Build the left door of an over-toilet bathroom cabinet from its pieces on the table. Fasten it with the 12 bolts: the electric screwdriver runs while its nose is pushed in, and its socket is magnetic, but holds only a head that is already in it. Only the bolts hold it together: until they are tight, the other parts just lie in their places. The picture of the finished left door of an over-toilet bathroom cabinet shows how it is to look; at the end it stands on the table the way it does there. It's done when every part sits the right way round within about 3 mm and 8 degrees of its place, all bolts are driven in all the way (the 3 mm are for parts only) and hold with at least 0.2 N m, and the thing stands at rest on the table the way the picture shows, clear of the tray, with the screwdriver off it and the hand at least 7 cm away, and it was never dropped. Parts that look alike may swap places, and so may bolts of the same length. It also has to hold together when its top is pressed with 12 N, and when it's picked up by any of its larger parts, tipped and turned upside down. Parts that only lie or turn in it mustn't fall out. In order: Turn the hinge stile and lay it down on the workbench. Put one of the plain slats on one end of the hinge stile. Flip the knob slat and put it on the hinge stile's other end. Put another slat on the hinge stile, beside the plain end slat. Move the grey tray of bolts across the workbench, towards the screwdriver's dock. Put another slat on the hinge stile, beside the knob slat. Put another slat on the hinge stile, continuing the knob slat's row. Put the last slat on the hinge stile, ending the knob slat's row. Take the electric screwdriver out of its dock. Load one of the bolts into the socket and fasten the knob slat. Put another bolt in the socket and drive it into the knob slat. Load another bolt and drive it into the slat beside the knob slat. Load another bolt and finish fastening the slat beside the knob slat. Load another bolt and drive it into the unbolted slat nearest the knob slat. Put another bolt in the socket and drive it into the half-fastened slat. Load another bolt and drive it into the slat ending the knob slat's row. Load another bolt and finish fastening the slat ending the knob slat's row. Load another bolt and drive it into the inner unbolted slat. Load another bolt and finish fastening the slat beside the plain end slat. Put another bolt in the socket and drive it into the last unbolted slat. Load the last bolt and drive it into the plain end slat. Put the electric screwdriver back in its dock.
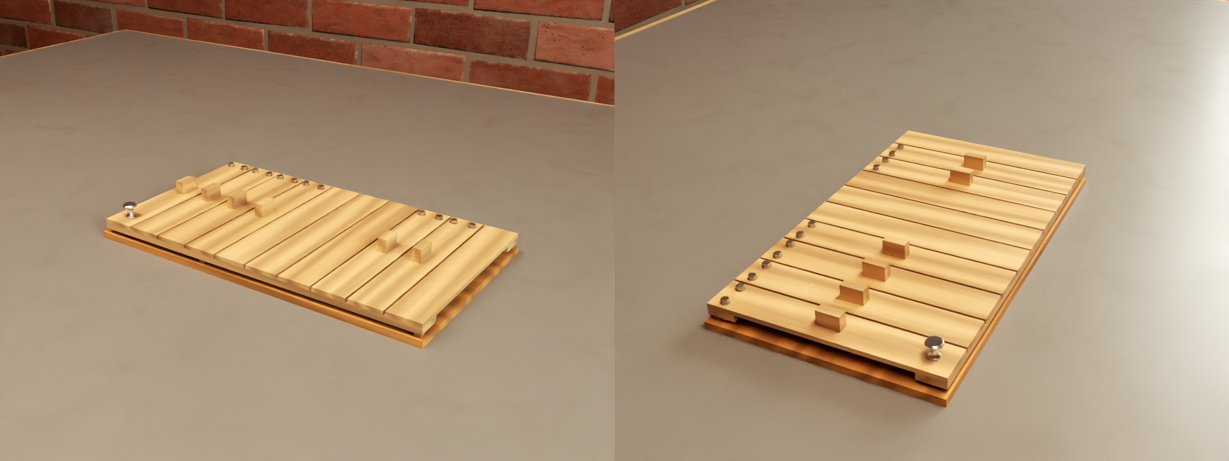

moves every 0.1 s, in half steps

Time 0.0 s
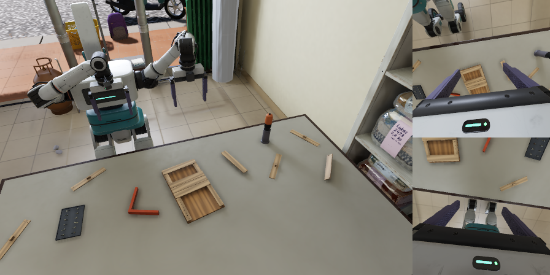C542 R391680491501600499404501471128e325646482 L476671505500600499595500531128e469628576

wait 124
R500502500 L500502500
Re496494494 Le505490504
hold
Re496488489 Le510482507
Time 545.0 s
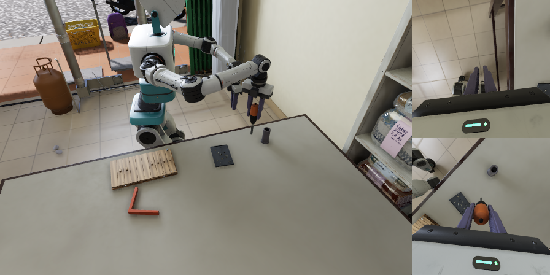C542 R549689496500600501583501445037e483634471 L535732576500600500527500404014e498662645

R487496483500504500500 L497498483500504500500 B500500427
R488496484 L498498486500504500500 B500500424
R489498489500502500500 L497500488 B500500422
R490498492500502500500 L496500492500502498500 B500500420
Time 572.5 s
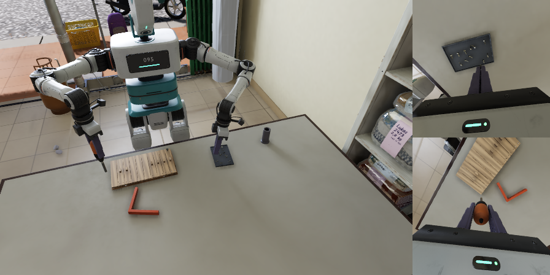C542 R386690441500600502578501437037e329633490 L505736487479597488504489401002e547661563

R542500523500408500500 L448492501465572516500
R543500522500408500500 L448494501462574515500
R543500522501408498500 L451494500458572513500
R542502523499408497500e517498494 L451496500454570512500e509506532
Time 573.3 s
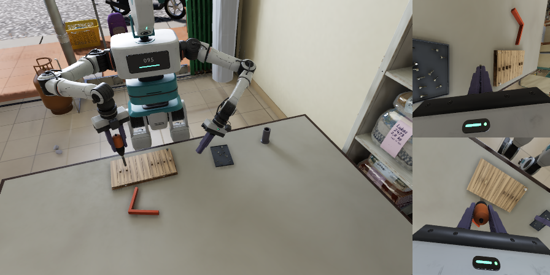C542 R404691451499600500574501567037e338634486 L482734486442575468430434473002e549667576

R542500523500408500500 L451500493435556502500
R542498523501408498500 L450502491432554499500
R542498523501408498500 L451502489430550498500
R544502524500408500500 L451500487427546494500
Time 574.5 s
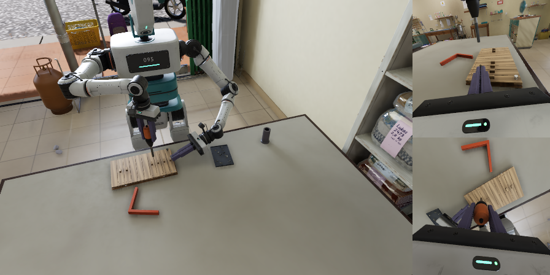C542 R433693466500600499404500528037e359636483 L450735476416525452450499587002e528700579

R542500523498408499500 L471502486
R541500523498410499500 L480502490
R539502522500418500500 L488500493498500499500
R533502520500434500500 L495500496
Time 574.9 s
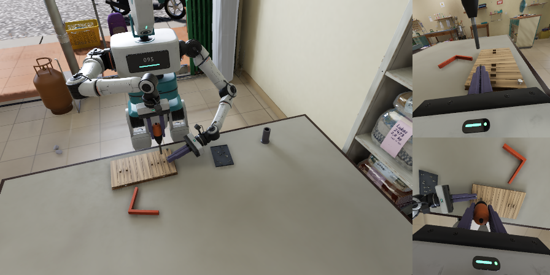C542 R442694471501600499407500464037e367636483 L446735474416525452450500587002e525702576

R526500515501454498500
R520498510501472498500
R513498505500488500500
R509498504500496500500
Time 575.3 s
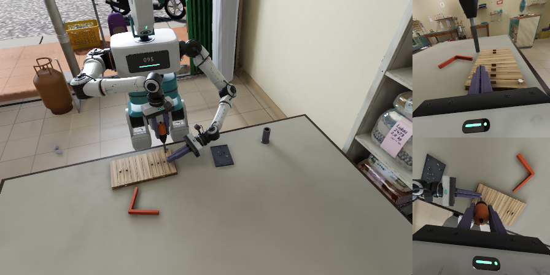C542 R446694473501600500415501447037e371637483 L446735474416525452450500587002e525702575

hold
R501498503
hold
hold
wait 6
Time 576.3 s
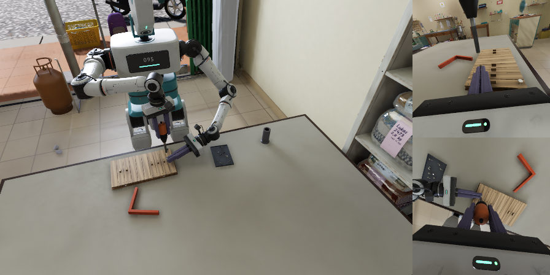C542 R446694473502600500415501447037e372637483 L446735474416525452450500587002e525702575

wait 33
R500500500
R500508500
R500520500499500502500
R501530498
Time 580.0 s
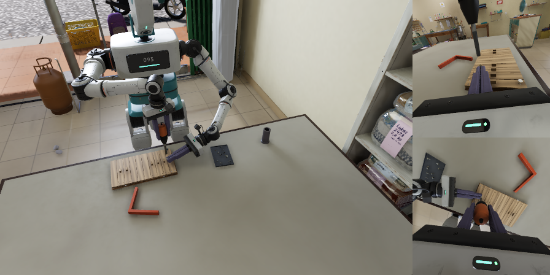C542 R446696473501600500415501447037e372638483 L446735474416525452450500587002e525702575

R501536498
R500530500
R497520501
R499512502
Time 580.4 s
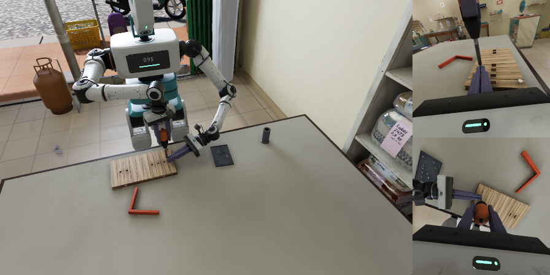C542 R446704473501600499415500447037e372641483 L446735474416525452450500587002e525702575

R500506500
L500498500
hold
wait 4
R498500499
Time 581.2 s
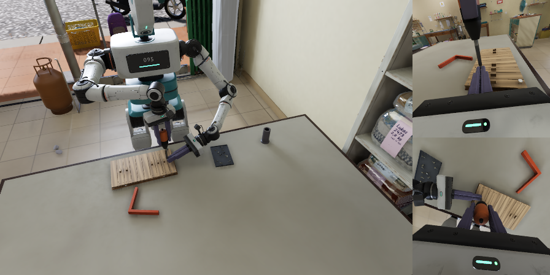C542 R446704473501600500415501447037e372642483 L446735474416525452450500587002e525702575

R496502499
hold
R499502497
R501500498499508502500
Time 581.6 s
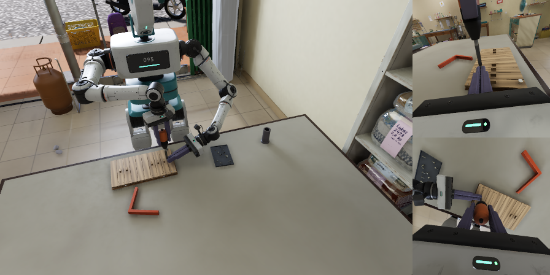C542 R446704473502600500415501447037e371642483 L446735474416525452450500587002e525702575

R502500501499522502500
R501502503497530501500
R500502504498534499500
R497500503500534500500
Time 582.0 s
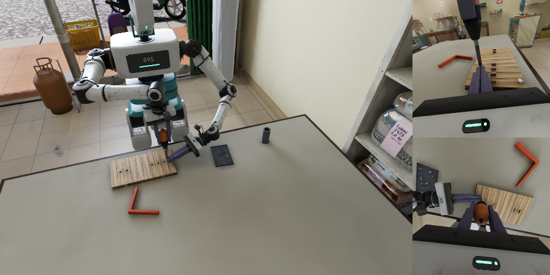C542 R446704473501600499406500466037e372642483 L446735474416525452451500587002e525702575

R496500500500534500500
R496502499502534501500
R497502497502534501500
R499502497499534502500
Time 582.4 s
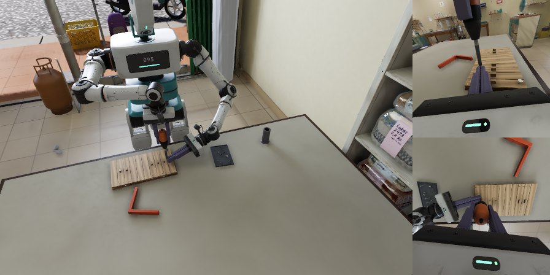C542 R446704473501600500400501491037e371642483 L446735474416525452451500587002e525702575

R500502500499534502500
R500500500499534502500
R500500500499534502500
R501502503499534502500
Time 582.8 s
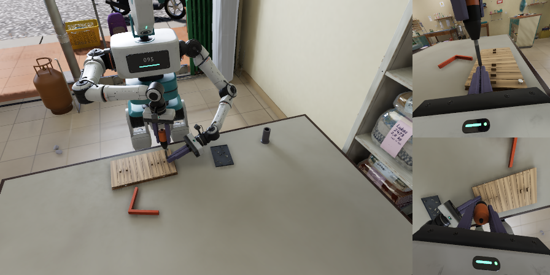C542 R446704473501600500402501518037e371642483 L446735474416525452450500587002e525702575

R499502504499534502500
R499500504500534500500
R497500501500534500500
R497500501502534501500
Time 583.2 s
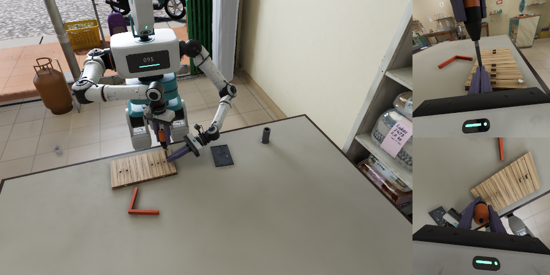C542 R445704473500600499410501543037e371642483 L446735474416525452451500587001e525702575

R498500499502534501500
R500500500502526501500
R499500502499512502500
R499498502499502502500
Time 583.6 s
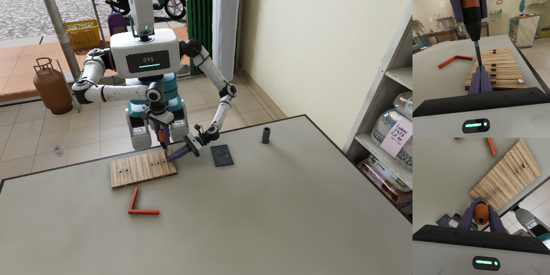C542 R445704473500600499419501559037e371642483 L446735474416525452451500587001e525702575

hold
hold
hold
hold
R500498500501486503500
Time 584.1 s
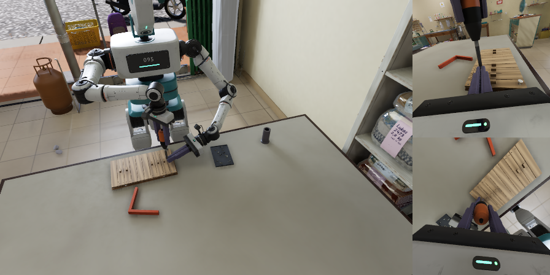C542 R445704473500600499419501559037e371642483 L446735474416525452451500587002e525702575

R502496501501466503500
R502496501500452500500
R502496501500442500500
R502498501500438500500
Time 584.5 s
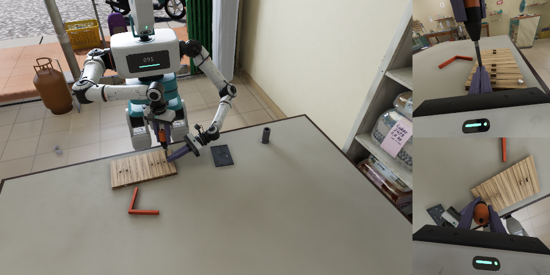C542 R446704473500600499404501528037e371642483 L446735474416525452450500587001e525702575

R502498501500440500500
R500496500500458500500
R500496500502482501500
hold
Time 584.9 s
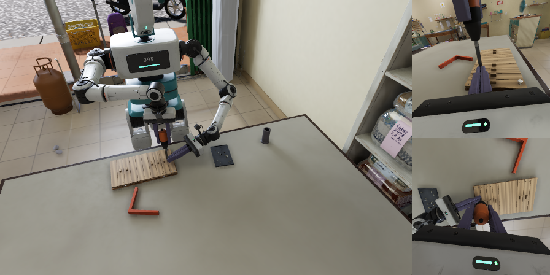C542 R446704473500600499400500498037e372642483 L446735474416524452450500587001e525702575

hold
hold
hold
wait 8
L500502500500500500514
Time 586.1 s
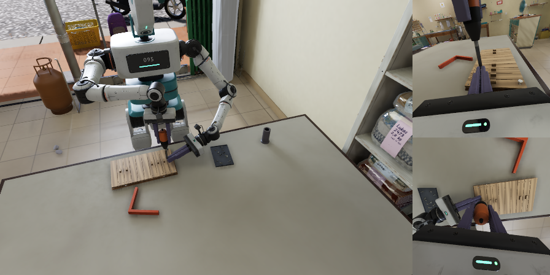C542 R446704473500600499400500498037e372642483 L446735474416524452450500587002e525702575

L500502500500500500508
hold
hold
hold
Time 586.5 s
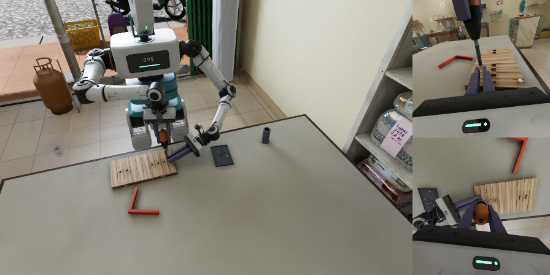C542 R446704473500600500400500498037e372642483 L446735474416524452450500587009e525702575

hold
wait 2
L501498503
L507498505
L516500509501500496500
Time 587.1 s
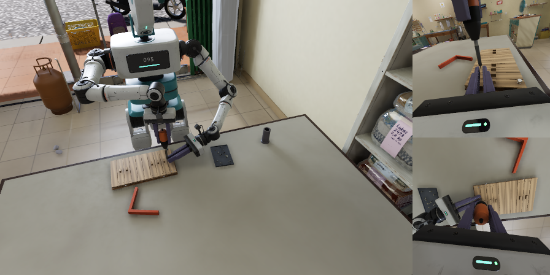C542 R446704473500600500400500498037e372642483 L447735474416524452450500587009e526702576

R501498498498498499500 L529500514505500493500
R506500496498496499500 L545498522510500485500
R513504488500488500500 L558500534516502472500
R523510481500480500500 L570502541522502461500
